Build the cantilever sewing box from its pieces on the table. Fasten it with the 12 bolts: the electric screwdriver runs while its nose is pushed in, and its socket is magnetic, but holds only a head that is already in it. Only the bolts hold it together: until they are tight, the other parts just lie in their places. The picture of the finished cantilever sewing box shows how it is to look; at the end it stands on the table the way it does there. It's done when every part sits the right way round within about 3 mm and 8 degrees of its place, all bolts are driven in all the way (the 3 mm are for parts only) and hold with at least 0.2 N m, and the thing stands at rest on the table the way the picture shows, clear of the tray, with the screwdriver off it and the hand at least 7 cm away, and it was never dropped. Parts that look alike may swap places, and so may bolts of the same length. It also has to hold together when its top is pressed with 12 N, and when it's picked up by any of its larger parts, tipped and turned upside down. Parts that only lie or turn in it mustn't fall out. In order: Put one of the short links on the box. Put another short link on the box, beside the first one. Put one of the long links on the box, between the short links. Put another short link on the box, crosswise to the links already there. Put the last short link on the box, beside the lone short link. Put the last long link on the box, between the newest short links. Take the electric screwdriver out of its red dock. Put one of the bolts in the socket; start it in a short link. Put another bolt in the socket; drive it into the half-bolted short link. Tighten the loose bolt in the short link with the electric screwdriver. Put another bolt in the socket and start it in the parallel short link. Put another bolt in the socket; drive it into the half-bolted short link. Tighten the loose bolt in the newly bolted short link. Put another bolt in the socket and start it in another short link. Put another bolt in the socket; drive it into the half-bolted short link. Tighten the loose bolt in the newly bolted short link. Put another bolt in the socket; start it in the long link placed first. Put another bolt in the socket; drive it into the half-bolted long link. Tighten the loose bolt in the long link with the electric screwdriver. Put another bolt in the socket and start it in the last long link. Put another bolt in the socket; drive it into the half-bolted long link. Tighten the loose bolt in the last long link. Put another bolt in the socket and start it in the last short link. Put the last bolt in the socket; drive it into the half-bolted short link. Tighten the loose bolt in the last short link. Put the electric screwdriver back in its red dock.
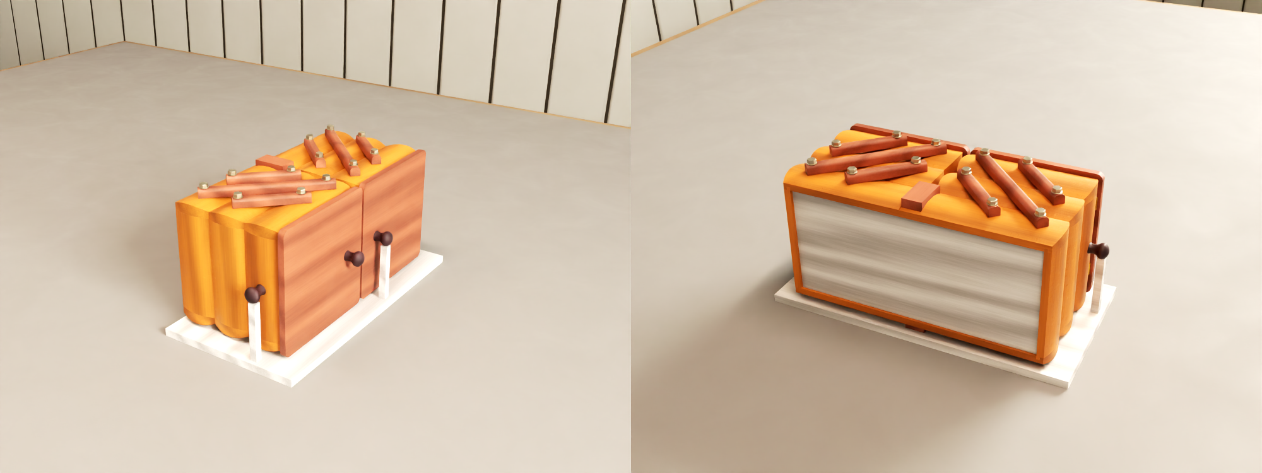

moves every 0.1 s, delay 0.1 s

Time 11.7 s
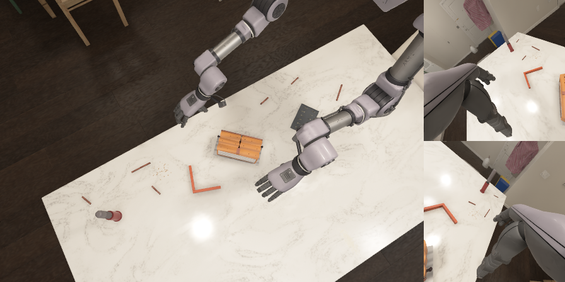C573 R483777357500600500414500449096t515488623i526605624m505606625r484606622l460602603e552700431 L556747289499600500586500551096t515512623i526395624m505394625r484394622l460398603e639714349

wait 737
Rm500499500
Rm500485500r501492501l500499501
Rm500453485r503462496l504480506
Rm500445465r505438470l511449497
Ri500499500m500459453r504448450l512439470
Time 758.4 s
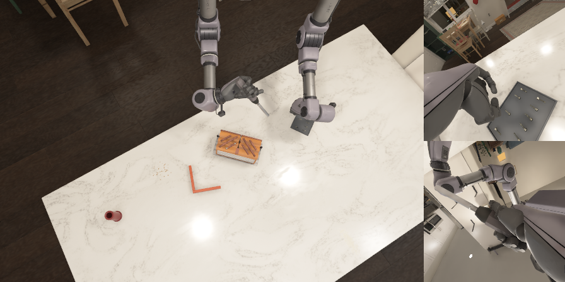C573 R545735361570451447559497581000t563597578i520534577m505529563r490529560l473540571e499753444 L610826385508600499556495417001t515465609i522442610m505456574r489460566l473462559e603752436

L511514509501519505500
L506512504501511503500
L503509501501505501500
L501505500
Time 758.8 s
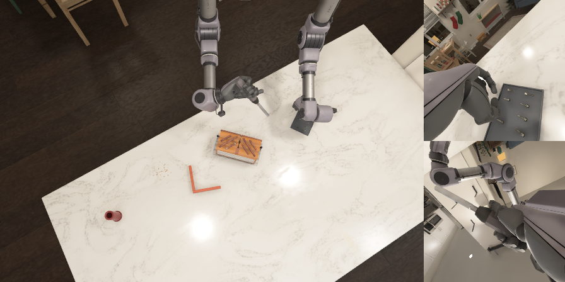C573 R545735361570451447559497581000t563597578i520534577m505529563r490529560l473540571e499753444 L615832389500600500532500405001t515465609i522442610m505456574r489460566l473462559e604752435

hold
L499500500500500500500
hold
hold
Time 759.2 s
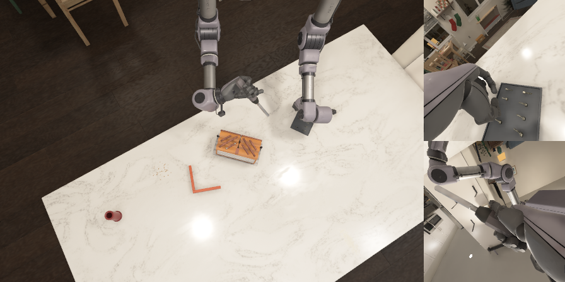C573 R545735361570451447559497581000t563597578i520534577m505529563r490529560l473540571e499753444 L615833389500600500530500405001t515465609i522442610m505456574r489460566l473462559e604752434

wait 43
L502502500
L507508500
L510512500
L506512500
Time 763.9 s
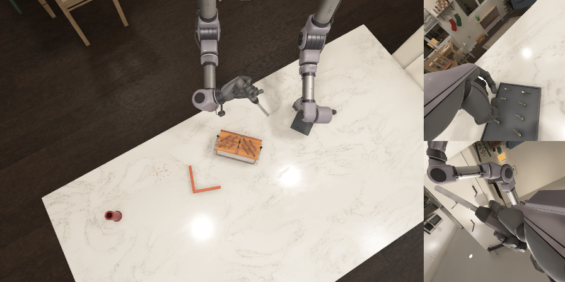C573 R545735361570451447559497581000t563597578i520534577m505529563r490529560l473540571e499753444 L616835389500600500530500405001t515465609i522442610m505456574r489460566l473462559e605752433

L501509500
L499508500
L500506499
hold
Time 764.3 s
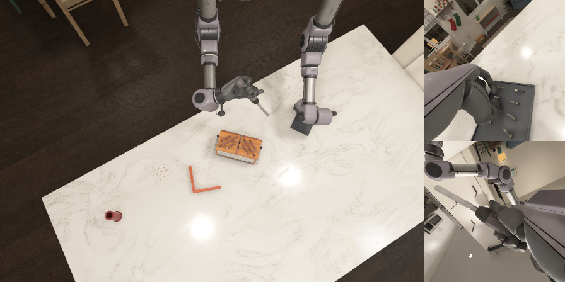C573 R545735361570451447559497581000t563597578i520534577m505529563r490529560l473540571e499753444 L617839389500600500530500405001t515465609i522442610m505456574r489460566l473462559e606752431

L500501500
Lt500499500i500501500
hold
L500502500t501496498i500504498m500500498r500500499l500500499
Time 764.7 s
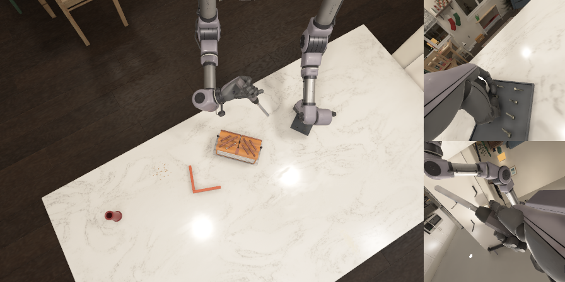C573 R545735361570451447559497581000t563597578i520534577m505529563r490529560l473540571e499753444 L617840389500600500530500405000t516464608i522443609m505456574r489460566l473462559e606752431

Lt501493497i500506497m500500497r500500497l500500497
Lt501492497i500507497m500500497
Lm500500497r500500497
Lm500500497r500500497l500500498
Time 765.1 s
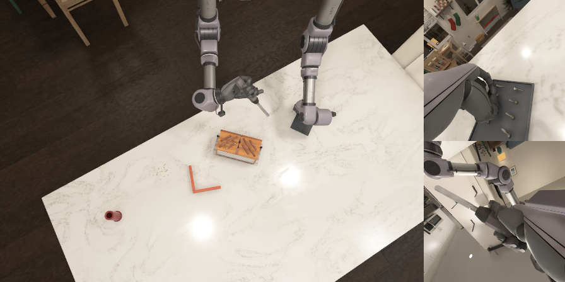C573 R545735361570451447559497581000t563597578i520534577m505529563r490529560l473540571e499753444 L617840389500600500530500405000t516459606i521447608m505456571r489460563l473462556e606752430

Lt501497499m500500497l500500498
L500501500t500500501i500501499m500500497r500500497l500500498
Lm500500497r500499498l500499498
Lm500500499l500499499
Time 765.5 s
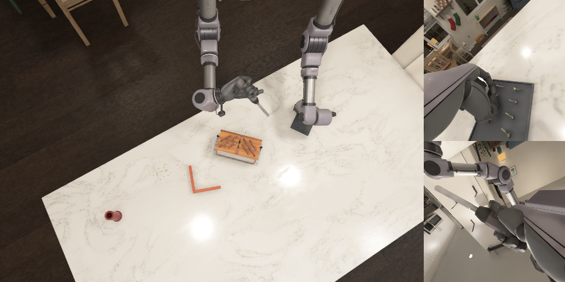C573 R545735361570451447559497581000t563597578i520534577m505529563r490529560l473540571e499753444 L618840389500600500530500405000t516459606i521447608m505456567r489460560l473462554e606752430

Li500502499r500499500l500499500
Lm500500501r500500501l500500501
hold
Lt501499500m500500501
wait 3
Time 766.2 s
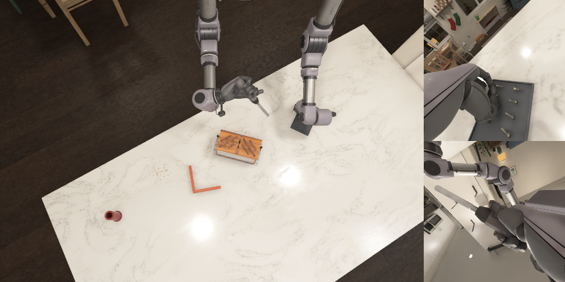C573 R545735361570451447559497581000t563597578i520534577m505529563r490529560l473540571e499753444 L618840389500600500530500405000t516459607i521447608m505456568r488459560l473461554e606752430

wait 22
L500500500
L500499500
L500495500
L501491500500499500500
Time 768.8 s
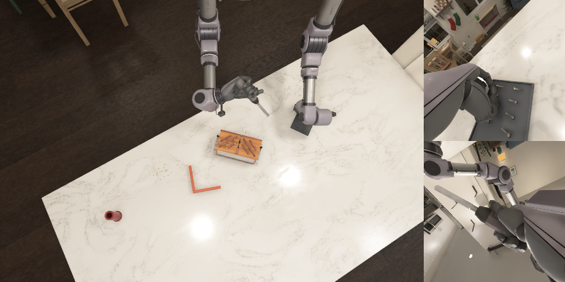C573 R545735361570451447559497581000t563597578i520534577m505529563r490529560l473540571e499753444 L618840389500600500530500405000t516459607i521447608m505456568r488459560l473461554e606752430

L499487499499497500500i500503499
L497484498499493499500
L492482494498486497500
L487483489498480496500t501498499
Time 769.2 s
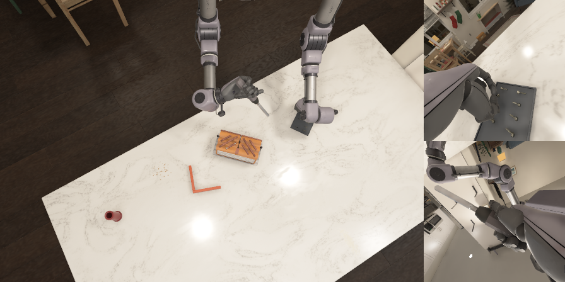C573 R545735361570451447559497581000t563597578i520534577m505529563r490529560l473540571e499753444 L617834389501600499537498407000t516459607i521447608m505456568r488459560l473461554e606752435

L484485486497475496500
L483485484497471497500
L483485484498470498500
L482485484499469498500
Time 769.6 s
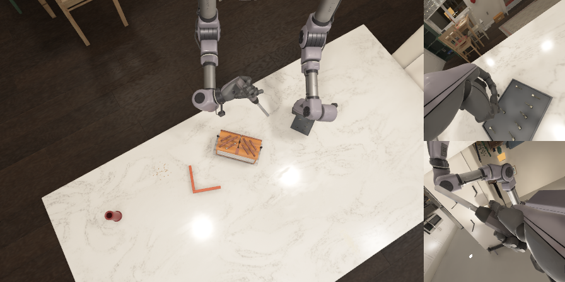C573 R545735361570451447559497581000t563597578i520534577m505529563r490529560l473540571e499753444 L610827383507600496568492427000t516459607i521447608m505456568r488459560l473461554e606753437

L482486484501469499500
L482486484502470501500
L483486483502470503500
L484486483503470504500
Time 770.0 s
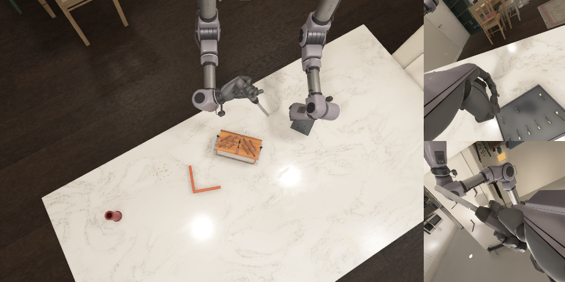C573 R545735361570451447559497581000t563597578i520534577m505529563r490529560l473540571e499753444 L603821376509600502593493463000t516459607i521447608m505456568r488459560l473461554e606753438

L485486483504470505500
L486486483505471506500
L485486485506471507500
L485486486507472508500
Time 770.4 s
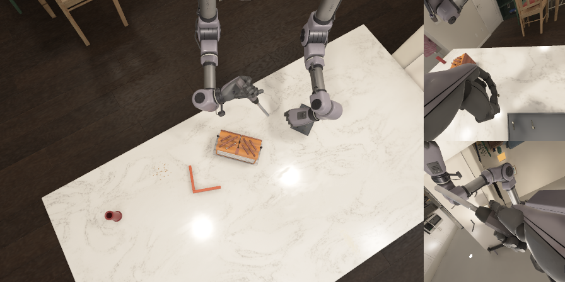C573 R545735361570451447559497581000t563597578i520534577m505529563r490529560l473540571e499753444 L596815370499599511600500505000t516459607i521447608m505456568r488459560l473461554e608753439

L485487485508472509500
L485488483508472510500
L486488483508473512500
L486487483509474513500
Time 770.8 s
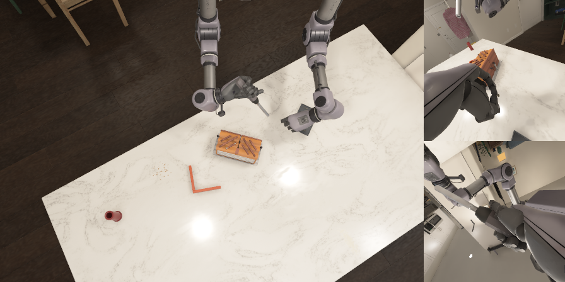C573 R545735361570451447559497581000t563597578i520534577m505529563r490529560l473540571e499753444 L588809363480596518589510544000t516459607i521447608m505456568r488459560l473461554e610753441

L487487484510475514500
L487488485511476515500
L487489487511477516500
L486490487512477517500
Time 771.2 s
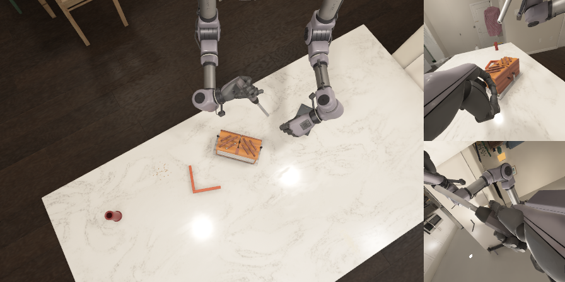C573 R545735361570451447559497581000t563597578i520534577m505529563r490529560l473540571e499753444 L582804358458588521569516571000t516459607i521447608m505456568r488459560l473461554e612753441

L486490487512479518500
L486490487513479519500
L487490487513480520500
L487490488513481520500
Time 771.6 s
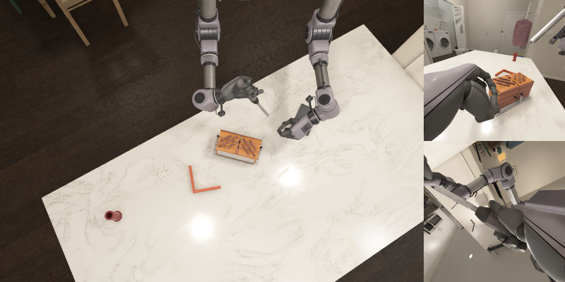C573 R545735361570451447559497581000t563597578i520534577m505529563r490529560l473540571e499753444 L576799352431570518539515591000t516459607i521447608m505456568r488459560l473461554e612753443

L488491488512483520500
L488493489511485519500
L491495491509488515500t500498500
L494495494506492510500
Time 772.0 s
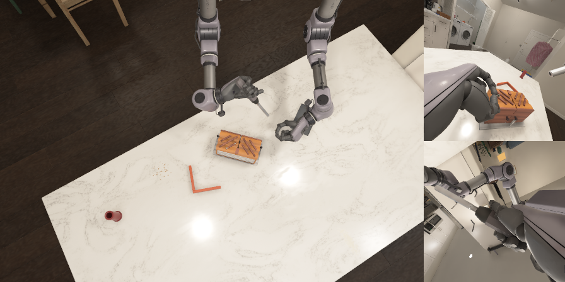C573 R545735361570451447559497581000t563597578i520534577m505529563r490529560l473540571e499753444 L570794347411545509512504599000t516459607i521447608m505456568r488459560l473461554e611753444

L497497497503496505500
Lt500498499
Li500503498
hold
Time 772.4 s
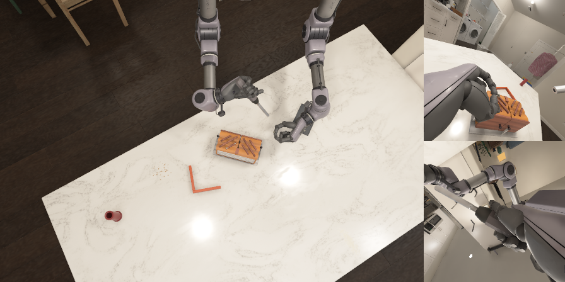C573 R545735361570451447559497581000t563597578i520534577m505529563r490529560l473540571e499753444 L568792345407536505505499600000t516459607i521447608m505456568r488459560l473461554e610753444

hold
L500499500
hold
L500500500
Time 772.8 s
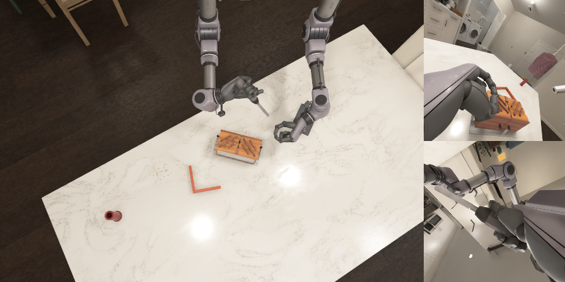C573 R545735361570451447559497581000t563597578i520534577m505529563r490529560l473540571e499753444 L568792345407536505505499600000t516459607i521447608m505456568r488459560l473461554e610753445

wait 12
Lt501498499
hold
hold
hold
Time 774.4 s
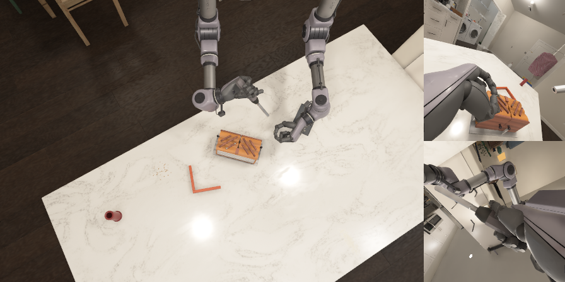C573 R545735361570451447559497581000t563597578i520534577m505529563r490529560l473540571e499753444 L568792345407536505505499600000t516459607i521447608m505456568r488459560l473461554e610753445

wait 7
R501500499
R503501498500501501500 L500499500
R505504497500501502500 L500499501500501499500
R509507497500501503500 L499499501500502499500
R511510496500502504500 L499499501501503499500
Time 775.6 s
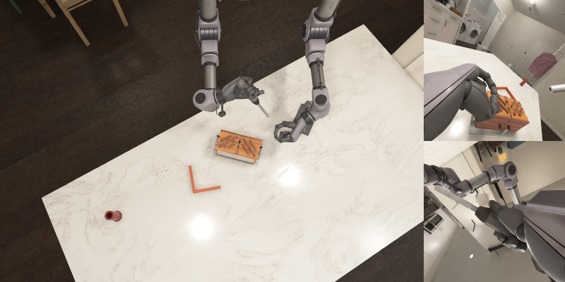C573 R547736360570452447560498580000t563597578i520534577m505529563r490529560l473540571e500753444 L568792345407537506506499600000t516459607i521447608m505456568r488459560l473461554e610753444

R513512495500503505500 L499498500501504498500
R514513495500503506500 L499497500500504498500
R514513494499503506500 L498497501500504498500
R514513494499503506500 L499497501500504498500
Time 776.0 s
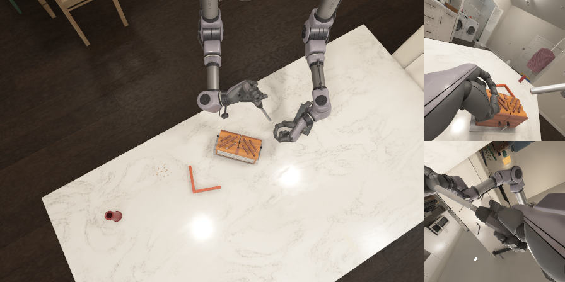C573 R552741358571456444563503578000t563597578i520534577m505529563r490529560l473540571e503753444 L567791346408539511511498599000t516459607i521447608m505456568r488459560l473461554e609753443

R514514494500503506500 L499498501500504498500
R513512494500503506500 L500498500500503499500
R512510495500503506500 L500499501
R511507496500502505500 L500499501500501500500
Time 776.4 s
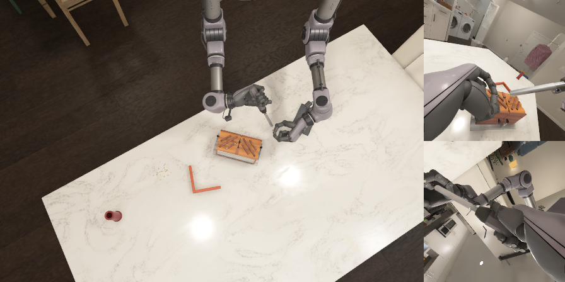C573 R558747356572461442566509575000t563597578i520534577m505529563r490529560l473540571e506753443 L567791346410541515516498599000t516459607i521447608m505456568r488459560l473461554e609753442

R509505498
R505503499500501502500 L500499500
hold
R500500500
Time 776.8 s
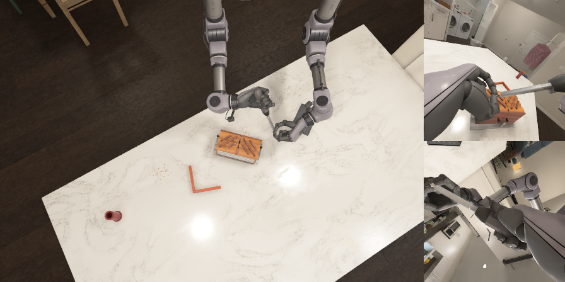C573 R561749355572463441567511574000t563597578i520534577m505529563r490529560l473540571e508752443 L567790346410541516516498599000t516459607i521447608m505456568r488459560l473461554e610753442

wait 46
Li500504498
hold
hold
hold
Lt501497499
hold
hold
hold
hold
L500499500499501501500
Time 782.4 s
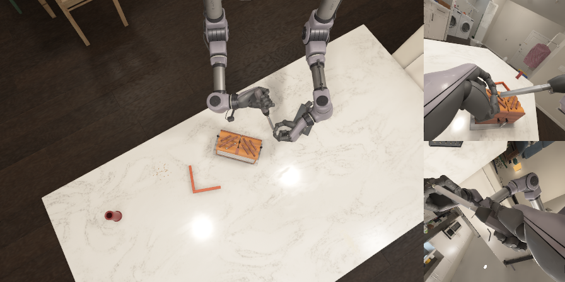C573 R561749355572464440567512573000t563597578i520534577m505529563r490529560l473540571e508752443 L567790347410541516516498599000t516459607i521448609m505456568r488459560l473461554e609753442

L499498500498503501500
L500498501498503501500
hold
L500499501
